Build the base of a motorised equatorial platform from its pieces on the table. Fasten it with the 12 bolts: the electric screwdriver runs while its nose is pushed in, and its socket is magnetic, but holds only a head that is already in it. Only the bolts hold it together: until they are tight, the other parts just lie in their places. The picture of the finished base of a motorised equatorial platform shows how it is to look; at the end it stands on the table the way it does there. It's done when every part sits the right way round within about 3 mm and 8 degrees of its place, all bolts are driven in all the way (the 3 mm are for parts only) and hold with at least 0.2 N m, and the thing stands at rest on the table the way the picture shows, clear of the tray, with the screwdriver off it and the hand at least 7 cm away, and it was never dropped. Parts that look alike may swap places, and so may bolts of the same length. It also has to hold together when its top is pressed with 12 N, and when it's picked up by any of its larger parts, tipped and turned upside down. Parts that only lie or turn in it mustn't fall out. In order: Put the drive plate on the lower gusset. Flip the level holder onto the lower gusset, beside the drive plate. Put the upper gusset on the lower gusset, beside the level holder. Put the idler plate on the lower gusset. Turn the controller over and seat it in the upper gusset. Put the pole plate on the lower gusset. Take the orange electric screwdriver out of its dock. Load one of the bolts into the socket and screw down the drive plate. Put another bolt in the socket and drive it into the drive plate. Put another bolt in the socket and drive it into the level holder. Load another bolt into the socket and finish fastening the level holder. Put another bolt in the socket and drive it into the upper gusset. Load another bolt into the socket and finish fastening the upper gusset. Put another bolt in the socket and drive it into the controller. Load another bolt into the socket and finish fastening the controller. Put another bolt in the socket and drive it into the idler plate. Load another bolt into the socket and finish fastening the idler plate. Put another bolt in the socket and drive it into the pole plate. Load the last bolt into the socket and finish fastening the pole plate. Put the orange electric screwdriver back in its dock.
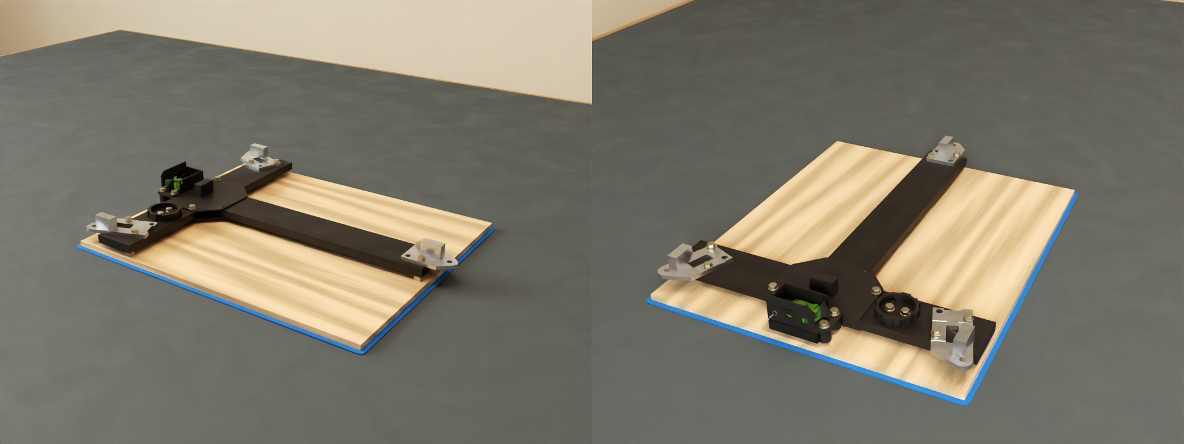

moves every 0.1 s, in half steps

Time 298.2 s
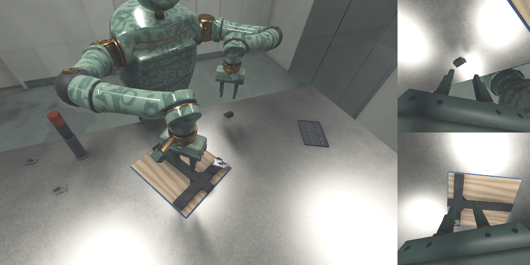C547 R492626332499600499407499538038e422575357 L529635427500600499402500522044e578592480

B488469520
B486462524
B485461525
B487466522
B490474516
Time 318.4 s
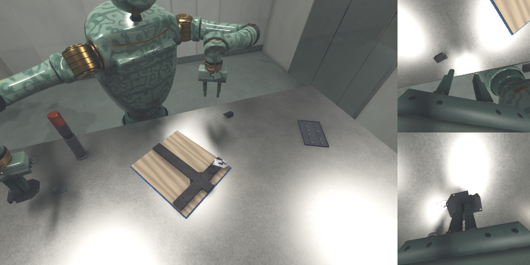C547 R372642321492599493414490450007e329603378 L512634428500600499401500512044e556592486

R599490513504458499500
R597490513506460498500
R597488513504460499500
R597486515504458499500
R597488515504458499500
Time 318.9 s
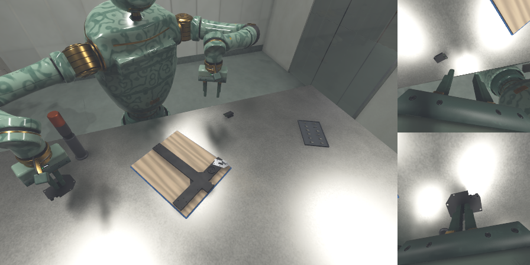C547 R399639325494600495440492421007e340591364 L512634428500600499401500512044e556592486

R599490513504460499500
R597492513504460499500
R595494516503458497500
R595496516501458498500
R597500515501458498500
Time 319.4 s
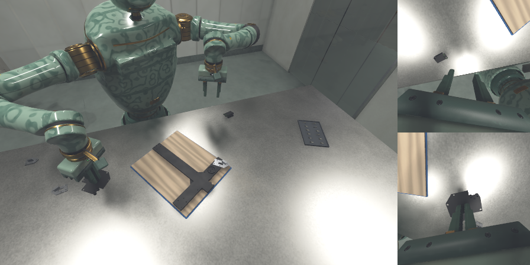C547 R425638329495600496475495403007e358581352 L512634428500600499401500512044e556592486

R599500513503460497500
R598500511503460497500e586478475
R600500508501458498500
R598502509499458498500
R597502513501460498500
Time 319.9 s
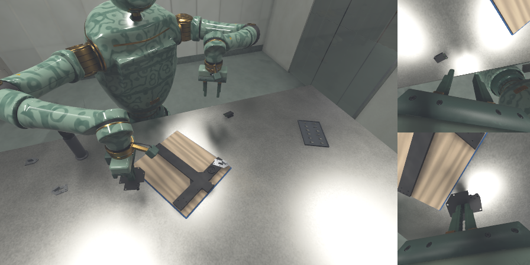C547 R451639332497600498514498401007e382577346 L512634428500600499401500512044e556592486

R597500515501460498500
R597500515501458496500
R595502514501458496500
R596504511499460498500
R600504510499460498500
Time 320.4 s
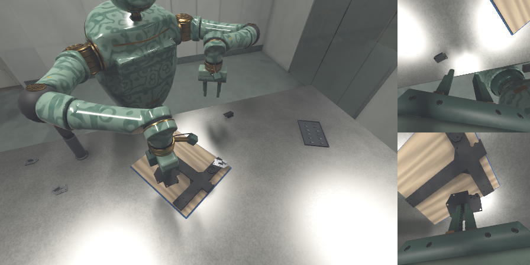C547 R478640336498600499550500414007e408579346 L512634428500600499401500512044e556592486

R598506509501460496500
R591510509501460496500
R570522508499470496500e571520526
R550534507498480499500
R526536503498490499500
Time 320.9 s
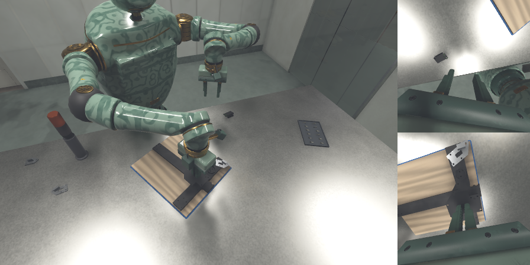C547 R499645338499600500574501433007e429585353 L512634429500600499401500512044e556592486

R509532502499496498500
R500518500
hold
R500498500
hold
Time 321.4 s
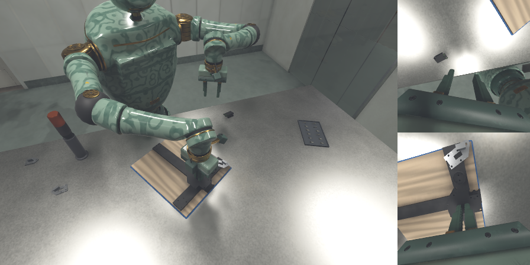C547 R500650338500600500575500434007e430588354 L512634429500600499401500512044e556592486

hold
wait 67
R501500502
R505506505
R508510506499500498500
R507512504
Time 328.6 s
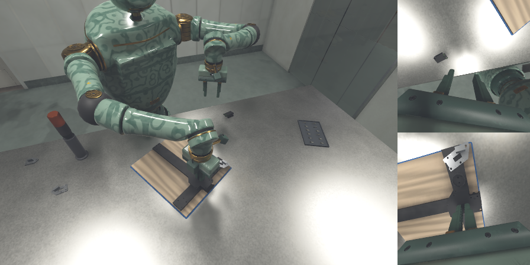C547 R501652339500600500575500434007e431589354 L512634428500600499401500512044e556592486

R505514503
R504514501
R502512501
R499512502
R498506501
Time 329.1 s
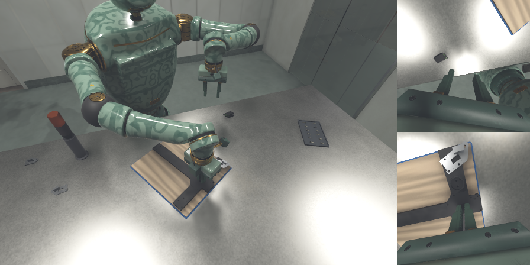C547 R502656339501600500575500434007e432592355 L512634428500600499401500512044e556592486

R498502501
R498502501
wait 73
R499504502
hold
R501504502
hold
hold
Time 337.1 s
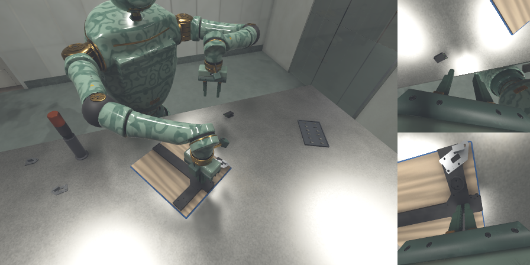C547 R502656339500600500576500434007e433592355 L512634429500600499401500512044e556592486

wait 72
R501502502
R500502500
R498502501
hold
R497502503
hold
R499504504
hold
R501502504
R502502506
R501502504
R503502503
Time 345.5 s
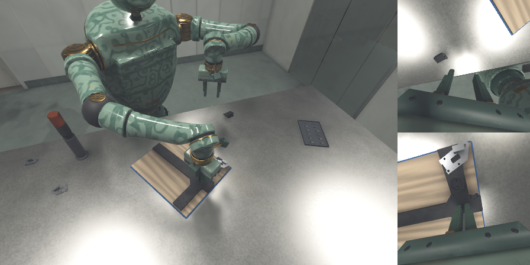C547 R502656339500600500576499434007e433592355 L512634428500600499401500512044e556592486

R504502501
hold
R502504499
R499502498
hold
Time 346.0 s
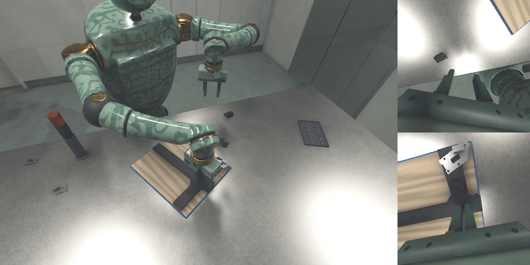C547 R502656339500600500576500435007e433592355 L512634429500600499401500512044e556592486

R501502498
R499502496
R495502497
hold
R496502499
R494502500
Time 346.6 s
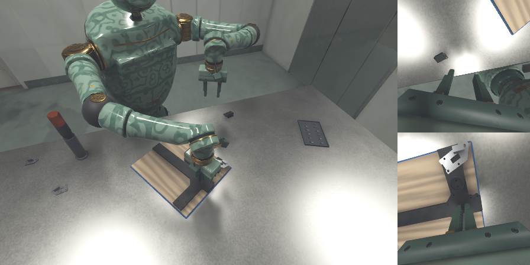C547 R502656339501600500576499435007e432592355 L512634429500600499401500512044e556592486

R492502500
R493504504
hold
R497502503
R499504502501502502500
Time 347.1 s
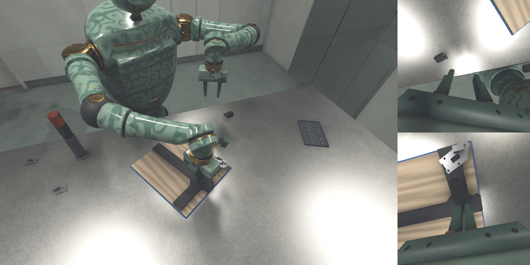C547 R502656339501600499575499434007e432592354 L512634428500600499401500512044e556592486

R500504500
R502504499501504502500
R501502498500502500500
R501502498
R501502498500500500500
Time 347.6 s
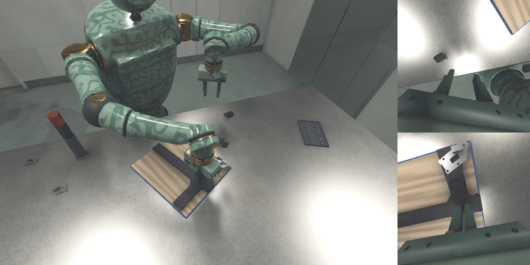C547 R502656339500600500575500434007e433592355 L512634429500600499401500512044e556592486

R499502498500498500500
R500502500
R502502501
R504502501
hold
R506502500
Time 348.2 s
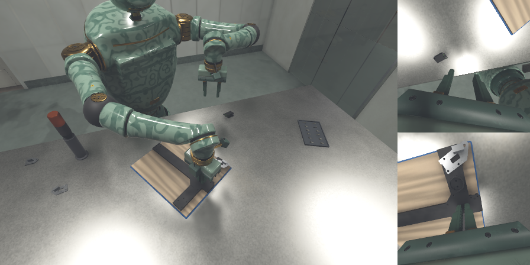C547 R502656339500600500575500434007e433592355 L512634429500600499401500512044e556592486

R509502502
R505502503
R501502504
R501502502501500498500
hold
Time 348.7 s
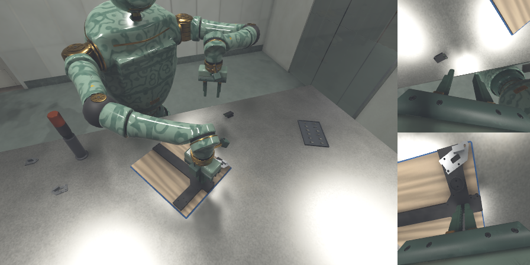C547 R502656339500600500576500435007e433592355 L512634428500600499401500512044e556592486

hold
R503500503
R507496502
R508494500
R510494499
R510496499
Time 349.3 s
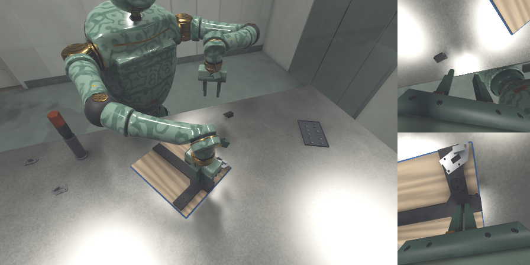C547 R503656339499600500576501435007e434593356 L512634429500600499401500512044e556592486

R508498500499500498500
R508502500499498498500
R508504500501496498500
R506504500501494496500
R502502501
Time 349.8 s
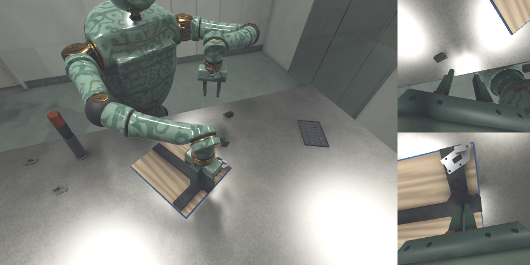C547 R503656339500600500578500438007e434593356 L512634429500600499401500512044e556592486

R499502502499498498500
R497502503499502498500
R495502503499506498500
R495502503502508499500
R497500503502506499500
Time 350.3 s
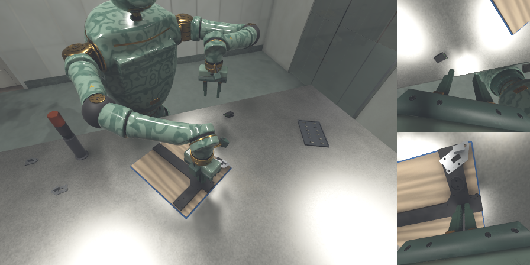C547 R502656339501600500576500435007e432592355 L512634429500600499401500512044e556592486

R498502501
R500502500
hold
R498502499
hold
R499502496
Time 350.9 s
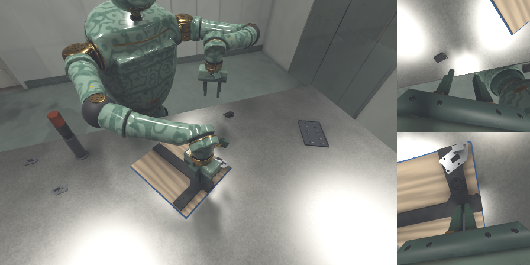C547 R502656339501600500575500434007e432592355 L512634429500600499401500512044e556592486

R498502494
R496502493
hold
R495502491
hold
R497504495
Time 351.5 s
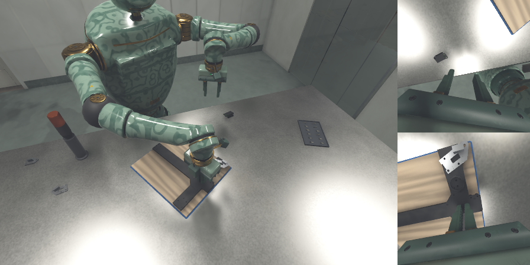C547 R502656339501600501576500434007e432593355 L512634429500600499401500512044e556592486

R498504499
R498502501
R498498501500500500500
R498496501
R499496502
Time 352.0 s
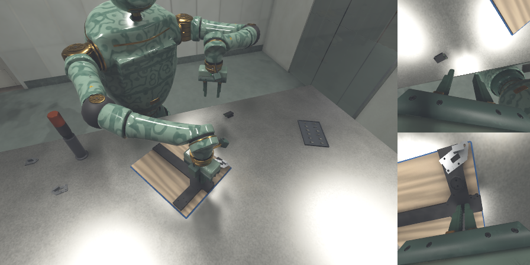C547 R502656339501600501575500434007e432593355 L512634428500600499401500512044e556592486

R499498502
R501500502
R500502500
R498504501
R498504501500502500500
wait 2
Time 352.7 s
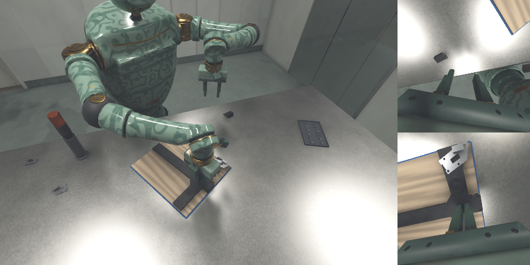C547 R502656339501600500575500434007e432593355 L512634429500600499401500512044e556592486

R496504501
R494504500
R494502500
R492502502
R490504501
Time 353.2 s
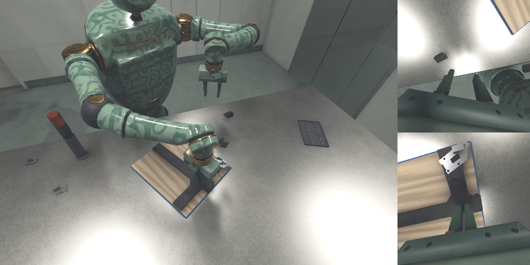C547 R502656339501600500575499434007e432593354 L512635429500600499401500512044e556592486

R488502501
R490500501
R494498500
R498496499
R499498498
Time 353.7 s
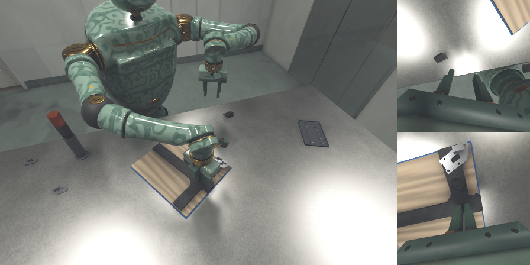C547 R502656339501600501575500434007e432593355 L512634428500600499401500512044e556592486

R499500498
R498502499
R498504499
R498506499500500500500
R498504499500498500500
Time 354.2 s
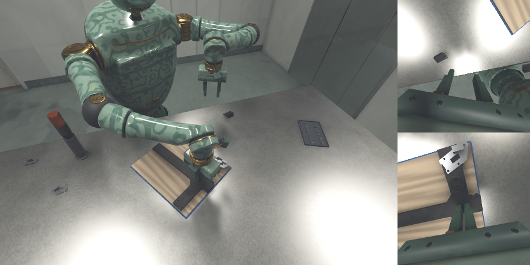C547 R502656339501600501575500434007e432593355 L512634429500600499401500512044e556592486

R500504500
hold
hold
R499502502502502499500
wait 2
R497504505
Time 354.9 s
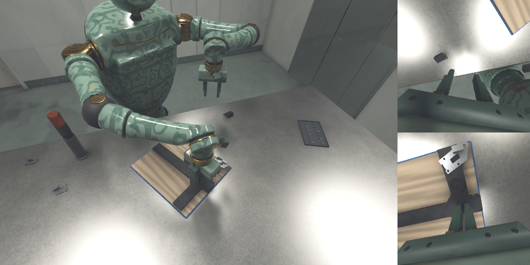C547 R502656339501600500575500434007e432593355 L512634429500600499401500512044e556592486

R496504507
hold
R496502509
R498502509
R500504506
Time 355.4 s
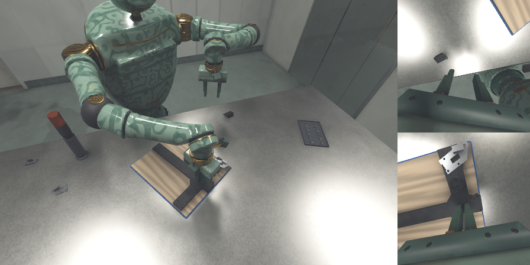C547 R502656339501600500575499434007e432593354 L512634428500600499401500512044e556592486

R501502504
R502502501
R502504499
R502504499500498500500
hold
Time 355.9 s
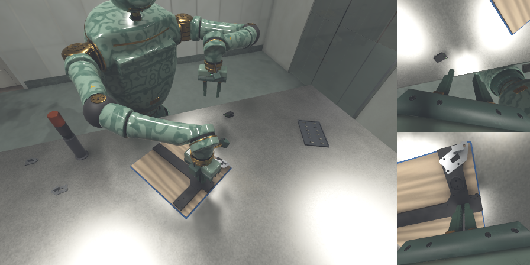C547 R502656339500600500575500434007e433593355 L512634429500600499401500512044e556592486

R500502500
R500502500502502499500
hold
R501502502
R501504504
R503504505
R503502505
R504502507
R506502509
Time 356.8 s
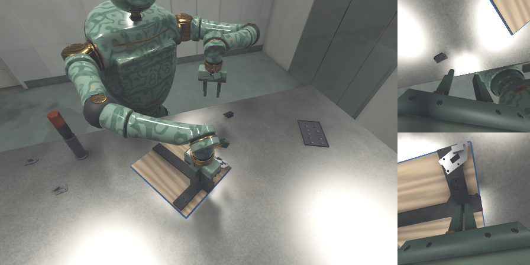C547 R502656339500600501575500434007e433593355 L512634428500600499401500512044e556592486

R509502510
R509502510501500498500
R506502509501498498500
R502502506501496498500
R499502504501494498500
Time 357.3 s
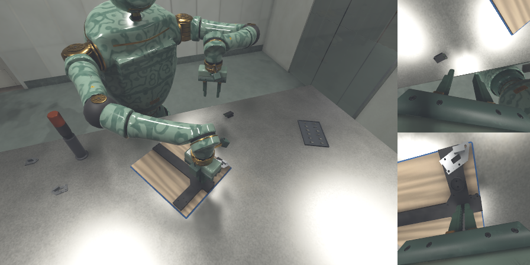C547 R503656339500600500577500436007e433593355 L512634428500600499401500512044e556592486

R499502502502494499500
R499502502
R498502501
R496504501502502499500
R496504499502506499500
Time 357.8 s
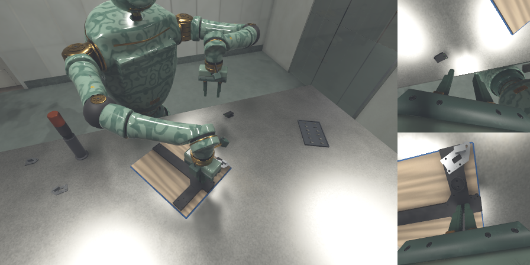C547 R502656339501600501577500436007e433593355 L512634429500600499401500512044e556592486

R498504501502508499500
hold
R500502500
R502502501
hold
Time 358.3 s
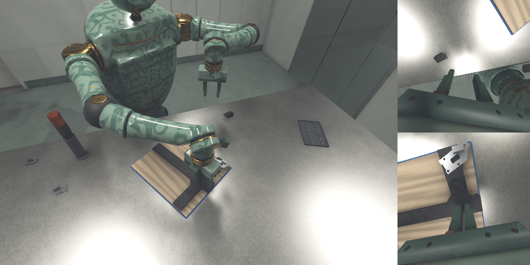C547 R502656339500600501575500434007e433593355 L512634429500600499401500512044e556592486

R506504498
R506504500
R508502500499502498500
R506502500
R504504501499500498500
R501502502499498498500
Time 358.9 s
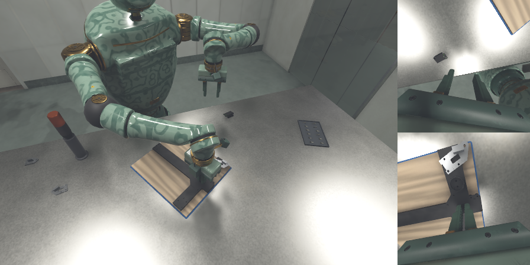C547 R503656339500600501576500435007e433593356 L512634429500600499401500512044e556592486

R497502503499496498500
R495502503499496498500
R495502503500496500500
hold
R497504503502500499500
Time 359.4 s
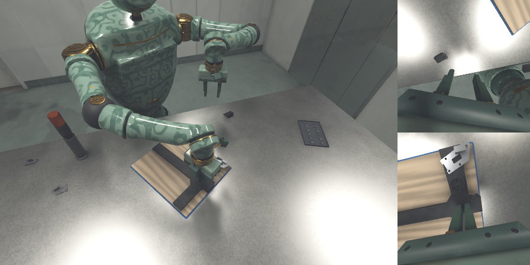C547 R503656339501600500577499436007e432593355 L512634429500600499401500512044e556592486

R498504501502504499500
R500504500502506501500
hold
R502502499500502500500
R500504500500500500500
R500504500500498500500
R500502500
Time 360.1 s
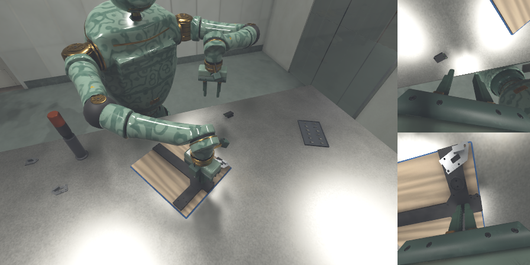C547 R502656339500600501576500435007e433594355 L512634429500600499401500512044e556592486

R500502500500498500500
hold
hold
hold
hold
Re512646530
